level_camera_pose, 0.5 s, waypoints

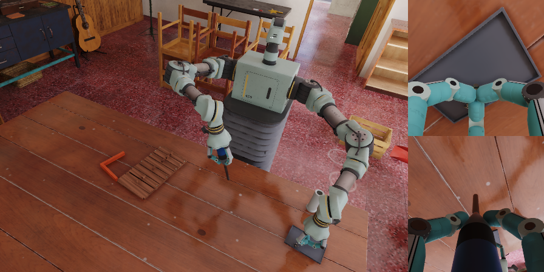R 142 774 787, 30 95 -7, 95 -28 16, 21, tips 0 -18 146, 17 9 146, -17 8 146. L 484 973 553, -2 100 0, 75 1 -66, 0, tips 0 8 131, 7 -4 131, -7 -4 131. Base. Camera 997, 5 64 77, 100 -8 0
R535694447530595493595472516021t500500500i500500500m500500500 L621743388498600500575501434000t500500500i500500500m500500500 B500500500

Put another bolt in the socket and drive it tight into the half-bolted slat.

R535693447530595493595472516006t499519490i471485479m528487481 L605738401474596507499507400000t500499500i497502499m503502498
